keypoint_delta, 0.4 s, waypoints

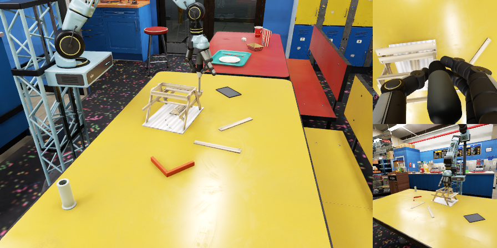R 55 484 1432, 4 100 -4, 85 -6 -52, 23, tips 0 -20 175, 30 19 177, 0 26 178, -30 107 171. Base. Camera 729, 0 49 87, 100 1 0

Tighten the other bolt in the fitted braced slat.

R501499500513500492488502507t500524490i500480492m500479492r500500500
